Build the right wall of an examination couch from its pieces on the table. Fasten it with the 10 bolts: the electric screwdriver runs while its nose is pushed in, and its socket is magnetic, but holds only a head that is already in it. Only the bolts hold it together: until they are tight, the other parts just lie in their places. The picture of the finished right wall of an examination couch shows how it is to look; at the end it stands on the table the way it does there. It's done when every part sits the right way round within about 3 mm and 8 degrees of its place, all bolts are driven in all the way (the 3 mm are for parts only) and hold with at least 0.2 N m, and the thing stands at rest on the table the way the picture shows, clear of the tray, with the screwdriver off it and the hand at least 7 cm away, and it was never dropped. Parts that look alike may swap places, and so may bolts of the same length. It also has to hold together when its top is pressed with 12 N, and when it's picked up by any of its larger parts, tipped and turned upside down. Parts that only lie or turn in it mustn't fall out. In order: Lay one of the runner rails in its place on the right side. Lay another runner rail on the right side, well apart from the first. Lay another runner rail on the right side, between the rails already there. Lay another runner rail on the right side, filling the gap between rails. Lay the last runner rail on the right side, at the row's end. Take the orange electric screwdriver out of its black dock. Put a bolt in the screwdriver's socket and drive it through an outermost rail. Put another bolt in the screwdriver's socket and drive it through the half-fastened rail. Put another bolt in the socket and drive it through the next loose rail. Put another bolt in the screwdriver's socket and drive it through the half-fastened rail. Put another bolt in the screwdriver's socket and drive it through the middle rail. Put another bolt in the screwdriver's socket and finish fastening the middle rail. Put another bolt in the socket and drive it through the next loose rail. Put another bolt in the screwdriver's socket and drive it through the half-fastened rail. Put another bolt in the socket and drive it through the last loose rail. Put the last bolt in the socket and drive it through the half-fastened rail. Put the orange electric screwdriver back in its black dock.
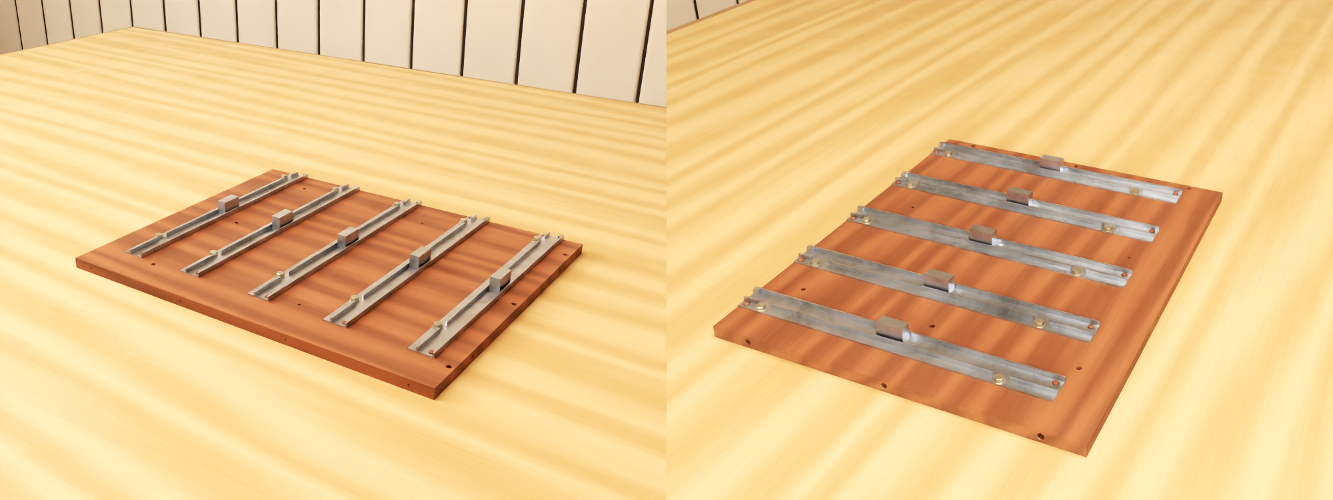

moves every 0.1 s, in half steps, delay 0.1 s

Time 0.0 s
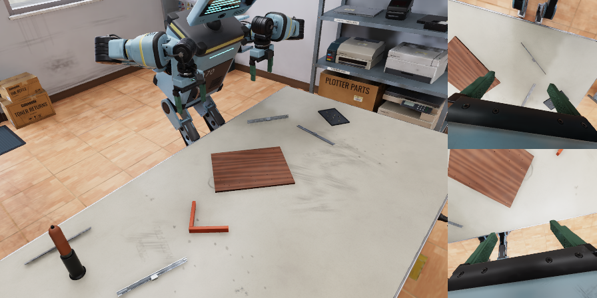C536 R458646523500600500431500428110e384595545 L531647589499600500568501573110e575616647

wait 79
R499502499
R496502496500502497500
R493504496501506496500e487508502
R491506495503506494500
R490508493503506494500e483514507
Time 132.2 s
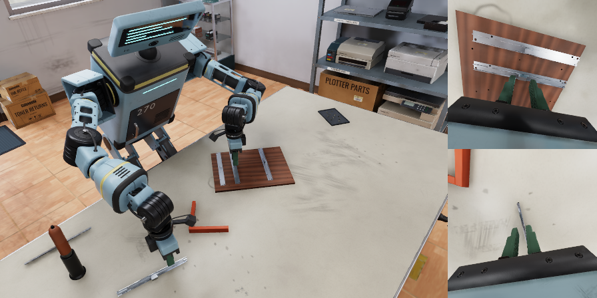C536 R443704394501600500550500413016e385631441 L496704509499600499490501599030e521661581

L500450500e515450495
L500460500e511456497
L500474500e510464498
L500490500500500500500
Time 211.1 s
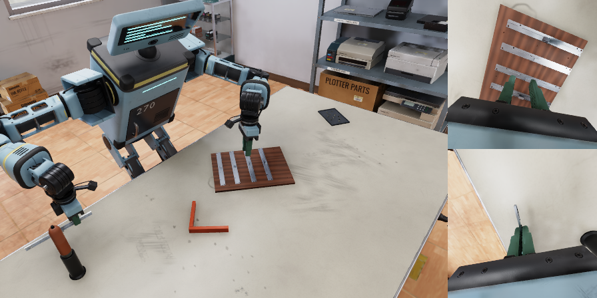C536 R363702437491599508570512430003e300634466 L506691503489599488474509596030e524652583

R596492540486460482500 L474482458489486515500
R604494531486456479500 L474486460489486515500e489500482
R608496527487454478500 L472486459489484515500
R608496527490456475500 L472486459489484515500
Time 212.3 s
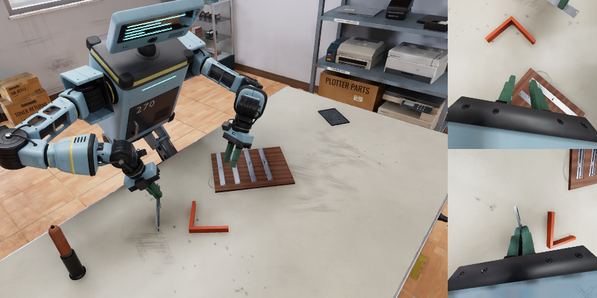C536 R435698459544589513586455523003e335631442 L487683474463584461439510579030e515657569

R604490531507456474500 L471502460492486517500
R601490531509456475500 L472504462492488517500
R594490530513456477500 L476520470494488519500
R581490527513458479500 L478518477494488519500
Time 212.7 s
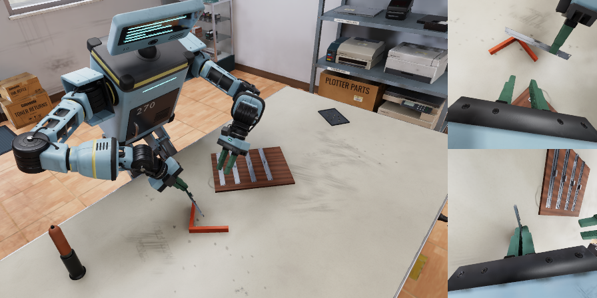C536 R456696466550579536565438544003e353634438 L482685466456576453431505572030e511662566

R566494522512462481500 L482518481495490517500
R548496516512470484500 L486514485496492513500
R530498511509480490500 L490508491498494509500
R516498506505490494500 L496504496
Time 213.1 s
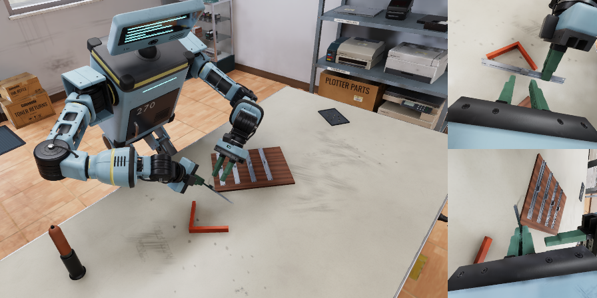C536 R465695469549571551550430551003e363641438 L479688464452572449427500568030e508666566

L500502500499500501500
hold
L500500500
hold
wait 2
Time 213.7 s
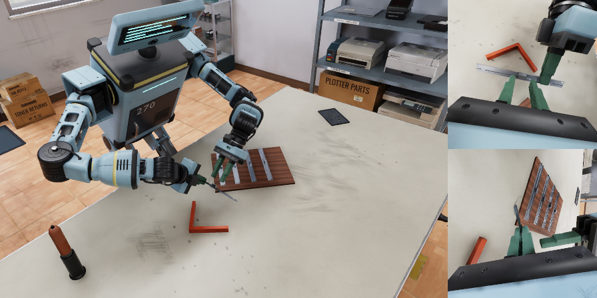C536 R466695470549570552548429551003e364641438 L479688463452571448427500568030e508666566

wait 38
L497504497
L489514488499500501500
L483522482
L483524482
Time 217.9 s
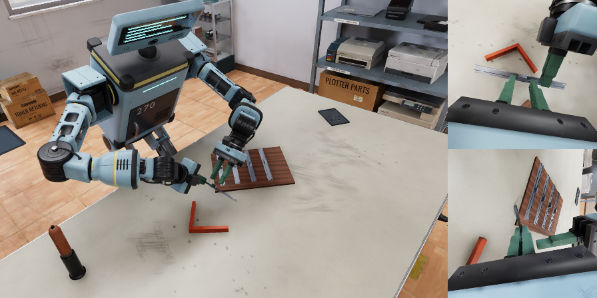C536 R466695470549570552548429551003e364641438 L477691461451570448427500568030e506668565

L488518486
hold
hold
L500500500500500500470
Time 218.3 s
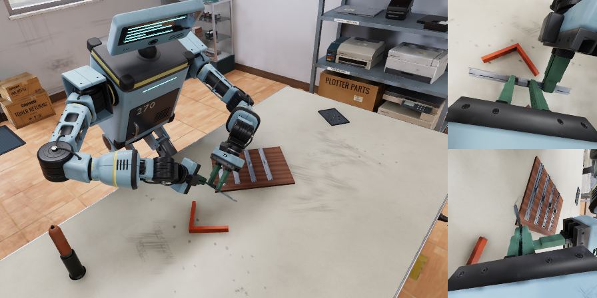C536 R466695470549570552548429551003e364641438 L476693460451570448427500568029e505668563

hold
hold
L500500500
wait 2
L500500500
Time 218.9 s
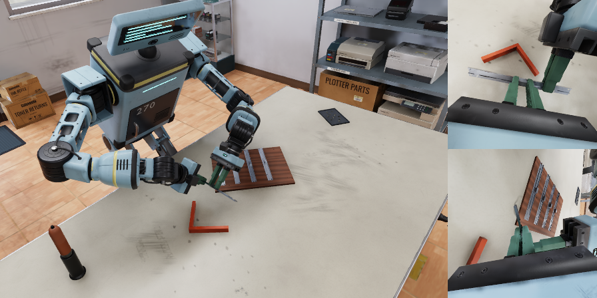C536 R466695470549570552548429551003e364641438 L476693460451570448427500568017e505668563

hold
hold
hold
hold
hold
hold
hold
hold
hold
hold
hold
hold
hold
R500500500500498500500
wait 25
R500500503500500500515
hold
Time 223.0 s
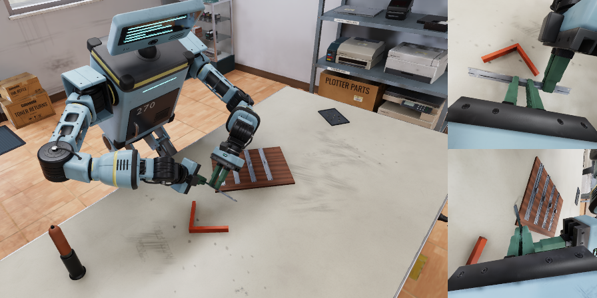C536 R466695470549570552548429551015e364641438 L476693460451570448427500568017e505668563

R500500500
hold
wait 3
R494494495
R488484486
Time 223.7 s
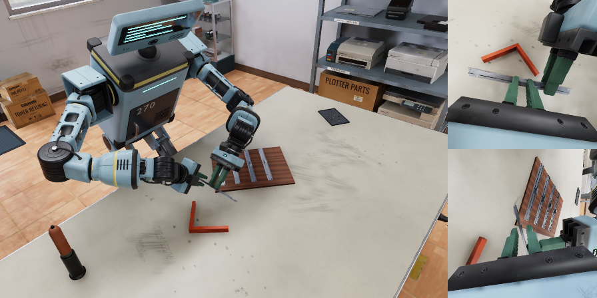C536 R466695469549570552548429551018e364641438 L476693460451570448427500568017e505668563

R480470477e479480497 L503500508501512499500
R473458470500500500538 L511502521504532496500e504478487
R478456477 L522502533505550491500
R491460492 L529502542505564488500
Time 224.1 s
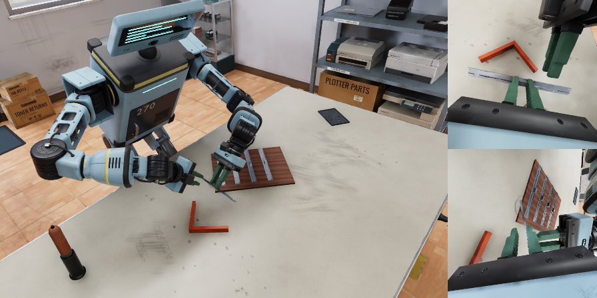C536 R461686464549570552548429551038e358636438 L478693464444573461444501583017e505664561

R497458500503508508500 L540506555506572487500
R499442499507520519500 L549504563505574486500
R493426493510532531500 L556504566503572484500
R484416488515540537500e500440503 L559506569502572483500
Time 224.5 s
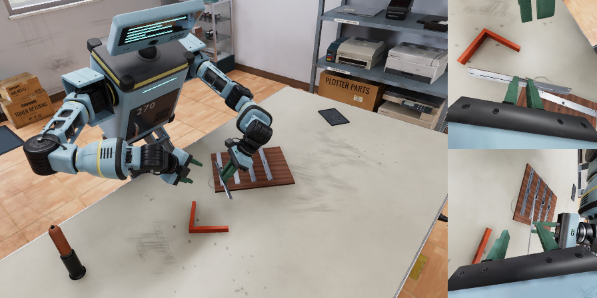C536 R460676464547573550560432543056e358630438 L487694475439579492488501599017e503654553

R469416475515546540500 L560504568499574483500e490456478
R454426461515550540500e476450506 L563504565498574485500
R439448451515552540500 L563512565496574486500e511490502
R432454441512552538500e457468509 L566502562492574485500
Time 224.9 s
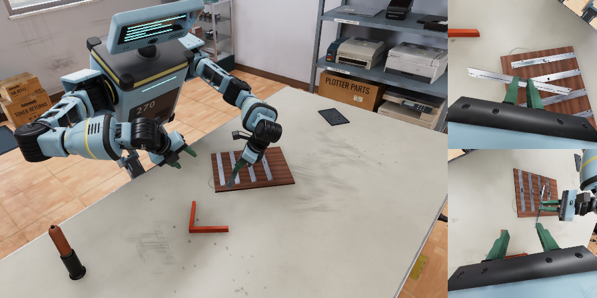C536 R452659457540581542587452509056e353619439 L500695489452585521542502591017e502646551

R423478436512552538500 L567510563491572486500e543494536
R424486432509554535500e454484512 L568500556488572489500e553474545
R421502432509556535500 L564510557490572491500e557472551
R420496433507556534500 L564498555488572492500
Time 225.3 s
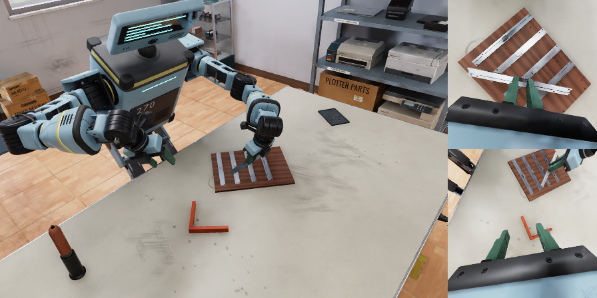C536 R434654441532589533591481463056e343616442 L516696504480592534587501549017e513642561

R418504432506558532500 L562502556487572496500
R421504432504558531500 L565504553486574498500
R421504432503558530500e468500512 L564504552484574499500e545486575
R421502432502558528500 L562504550486572501500
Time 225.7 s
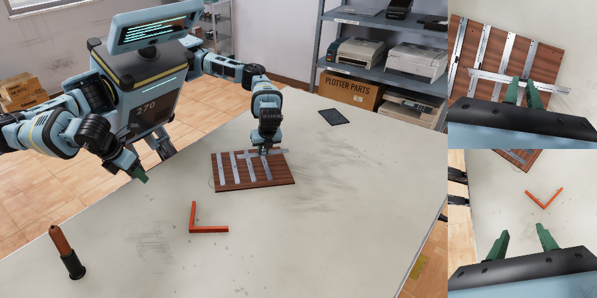C536 R418654429524593526572500431056e335617444 L528697514498595531600501502017e523639577

R420500431500560527500 L559502551486572504500
R420502431499560526500 L558502549488572505500
R420502431497560521500 L558502549488572508500
R420502431495562520500e481500510 L558504549488572511500
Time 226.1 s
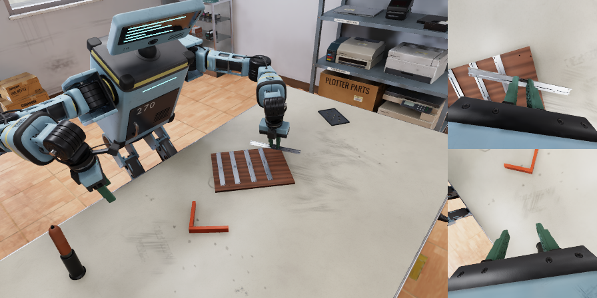C536 R401655414516597517533511406056e329618446 L541698525509598518586502449017e530638595

R423500433494562522500 L555504549488572511500
R427498437493562520500 L549502547491572510500
R438498444491560516500 L543500542493570510500
R445502453491556513500 L535502536495566512500e501496538
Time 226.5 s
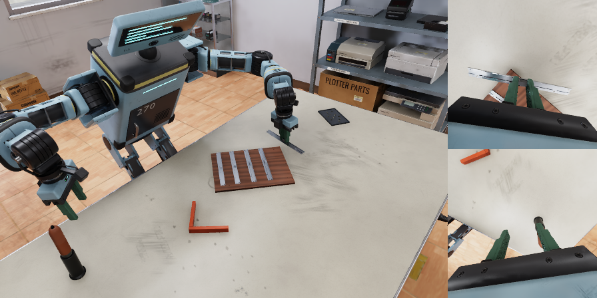C536 R383654398506600506479507403056e327619447 L554699537506600505541502409017e532639610

R458502463492546512500 L527502527496554510500
R470502473493534510500 L519500520498540509500
R482502484495520506500 L511504512500524506500
L504500504
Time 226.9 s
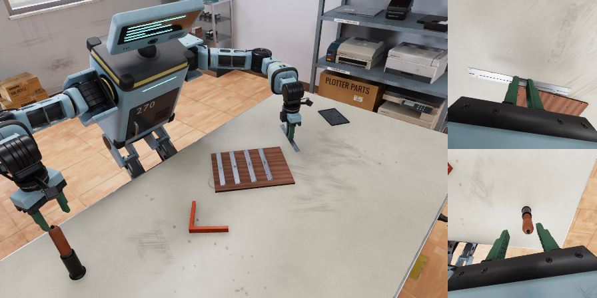C536 R377655392500600501454501411056e326618448 L558699541501600502512501401017e532639614

R499500499 L500500500500502500500
R500500500500500500500
hold
hold
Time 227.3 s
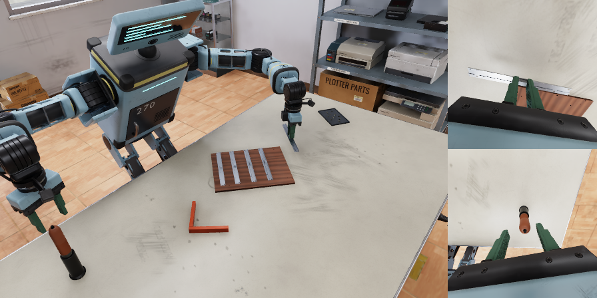C536 R376655392500600500453500412056e326618448 L558699542500600502510502400017e532639614

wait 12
R499504501
R493514502
R488526505e489520503
R485538505 Le501496501
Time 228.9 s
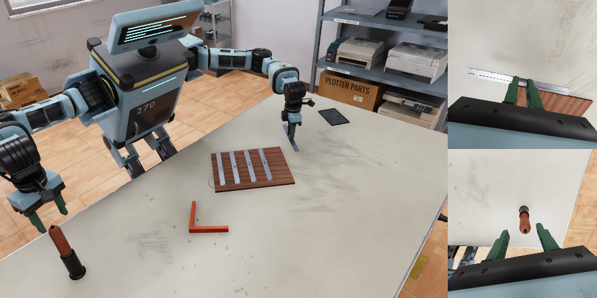C536 R375657392500600500453500412056e324620448 L558699542501600501510501400017e532640614

R486550504
R492562503500500500500 L501494499
R493570502
R496560499
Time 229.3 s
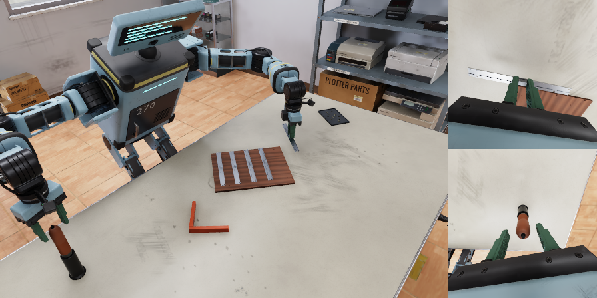C536 R373669393500600500453500412056e321624450 L558699542500600502510502400017e532639614

R497548500
R499536501
R500524500
R500512500
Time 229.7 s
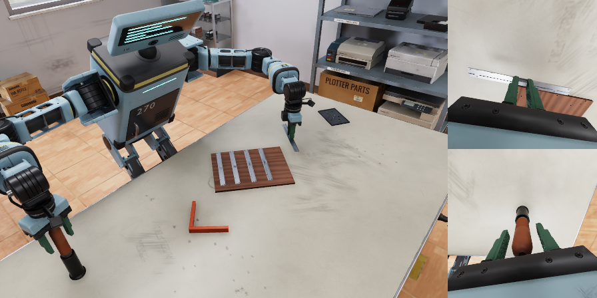C536 R372679393500600500453500412056e320626450 L558699542501600502510501400017e532639614

hold
hold
R500498500500500500460
R500500500500500500460
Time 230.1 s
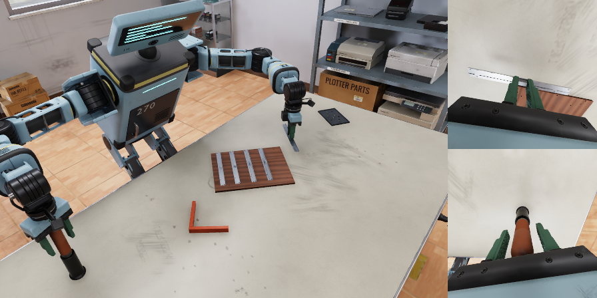C536 R372679393500600500453500412051e320626450 L558699542501600502510501400017e532639614

R500500500500500500460
R500500500500500500463
hold
hold
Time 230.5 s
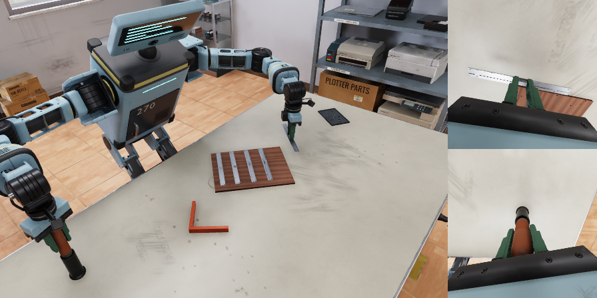C536 R372679393500600500453500412031e320626450 L558699542501600502510502400017e532639614

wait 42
R500496500 L497500497
R503486500 L487500488
R504468498 L476500476
R501448499 L464498462
R500432500501500501500 L453498450
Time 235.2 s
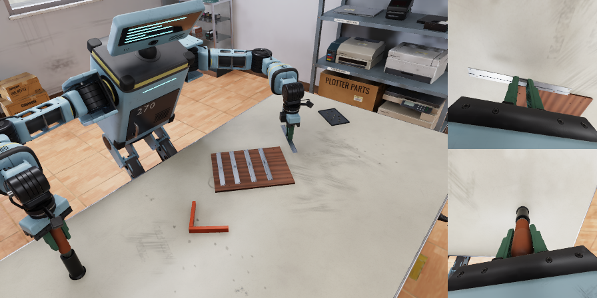C536 R373675393500600500452500412031e321625450 L555699538501600502510502400017e532639610

R500418500 L441498437
R500412500 L432500429
R500414500 L429500426e489500434
R503426500 L429500423
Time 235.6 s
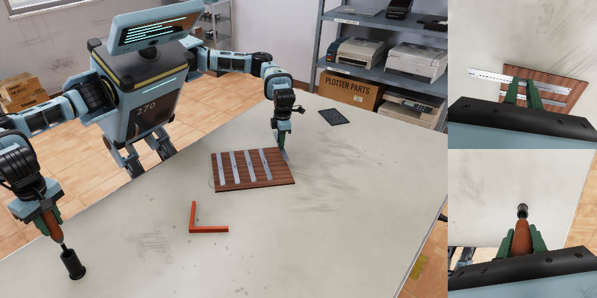C536 R372657393500600501453500412031e323620448 L541699524501600502510502400017e531640598

R514458505 L429500423
R525490511 L429502423
R535502518 L429500423e472500424
R545504524 L429500423
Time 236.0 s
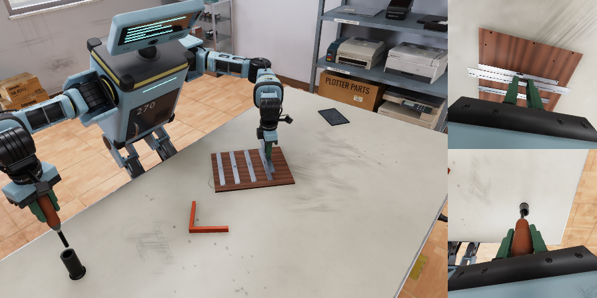C536 R376650394499600501453500412031e326618447 L526699506501600502510502400017e525641581

R554514530 L429500423
R558526531 L428500425
R548542524 L431498427e452496427
R533552517 L437498433
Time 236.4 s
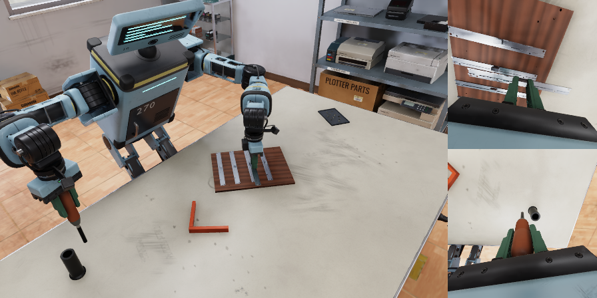C536 R388655400499600500453500412031e329618446 L510699490500600502510502400017e516641564

R516552509 L446498443
R506546505 L455500454
R500534503 L468500466
R499524501 L479500476
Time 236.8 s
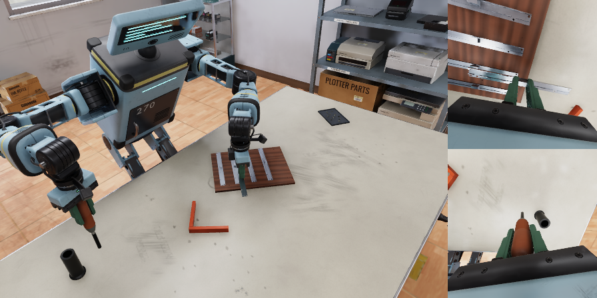C536 R391667402499600501453500412031e328621446 L498699477501600502510502400017e506641554

R500510500 L489500488
hold
hold
hold
